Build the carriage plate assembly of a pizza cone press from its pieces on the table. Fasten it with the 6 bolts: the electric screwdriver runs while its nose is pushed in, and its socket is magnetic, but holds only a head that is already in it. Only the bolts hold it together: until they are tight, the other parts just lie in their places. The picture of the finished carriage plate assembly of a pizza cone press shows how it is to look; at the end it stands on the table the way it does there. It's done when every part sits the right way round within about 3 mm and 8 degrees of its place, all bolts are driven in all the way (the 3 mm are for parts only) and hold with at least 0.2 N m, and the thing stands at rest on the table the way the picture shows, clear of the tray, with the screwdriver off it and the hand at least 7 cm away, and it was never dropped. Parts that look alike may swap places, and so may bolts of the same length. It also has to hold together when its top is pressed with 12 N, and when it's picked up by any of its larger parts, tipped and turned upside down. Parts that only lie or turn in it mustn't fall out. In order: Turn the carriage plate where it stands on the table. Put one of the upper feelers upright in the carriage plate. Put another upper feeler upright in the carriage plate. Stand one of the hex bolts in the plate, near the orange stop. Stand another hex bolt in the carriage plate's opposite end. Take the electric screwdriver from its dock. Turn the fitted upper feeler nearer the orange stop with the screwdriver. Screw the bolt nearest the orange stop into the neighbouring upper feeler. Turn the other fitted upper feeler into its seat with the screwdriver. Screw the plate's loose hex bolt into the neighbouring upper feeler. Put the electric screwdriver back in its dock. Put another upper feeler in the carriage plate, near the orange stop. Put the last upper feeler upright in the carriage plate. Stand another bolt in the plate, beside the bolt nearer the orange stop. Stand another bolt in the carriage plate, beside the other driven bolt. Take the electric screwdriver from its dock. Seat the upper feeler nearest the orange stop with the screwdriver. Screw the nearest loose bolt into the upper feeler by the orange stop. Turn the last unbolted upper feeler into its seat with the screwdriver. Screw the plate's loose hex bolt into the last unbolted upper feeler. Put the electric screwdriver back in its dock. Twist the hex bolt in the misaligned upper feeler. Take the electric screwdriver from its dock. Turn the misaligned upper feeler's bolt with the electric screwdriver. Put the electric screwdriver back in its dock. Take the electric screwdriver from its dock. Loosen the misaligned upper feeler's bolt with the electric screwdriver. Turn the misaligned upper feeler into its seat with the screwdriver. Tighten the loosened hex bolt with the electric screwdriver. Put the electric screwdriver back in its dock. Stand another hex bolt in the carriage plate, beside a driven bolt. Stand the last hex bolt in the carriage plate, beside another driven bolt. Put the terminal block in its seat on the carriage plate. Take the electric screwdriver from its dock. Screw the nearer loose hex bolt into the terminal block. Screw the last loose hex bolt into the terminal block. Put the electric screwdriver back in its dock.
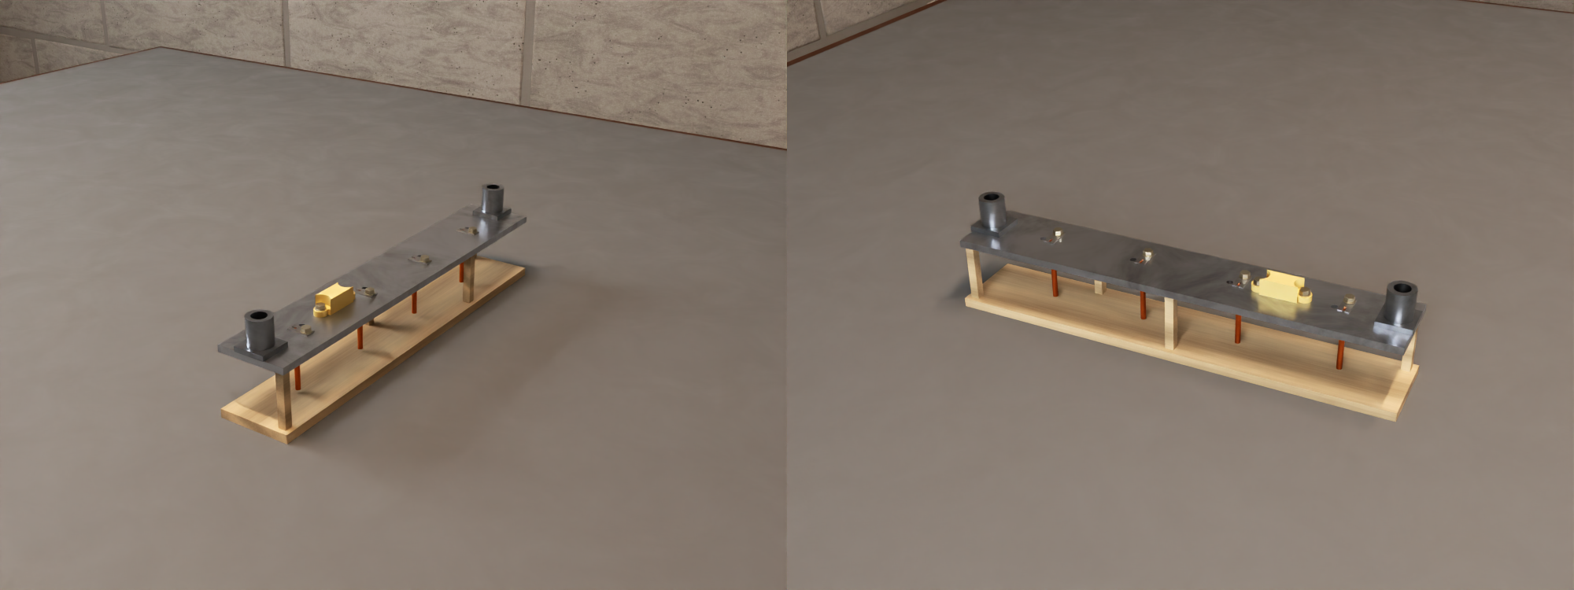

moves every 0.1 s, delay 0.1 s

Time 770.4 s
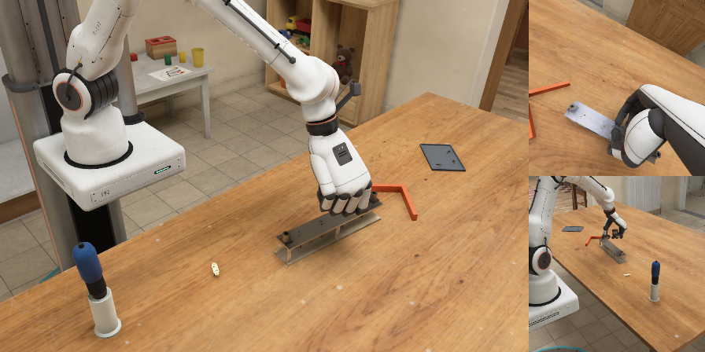C534 R542658458492593535553534422000t524551654i526583656m509562605r486557593l470556584e438537494

B500515500
B500523500
B500531500
B500538500
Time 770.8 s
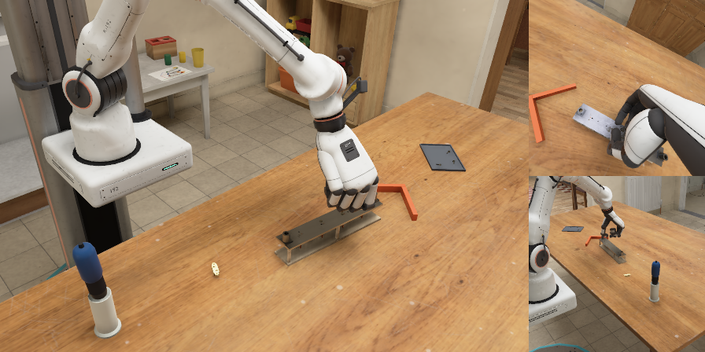C534 R547657463492593535553534422000t524551654i526583656m509562605r486557593l470556584e443537498

B501545500
B501550500
B500555501
B500560501
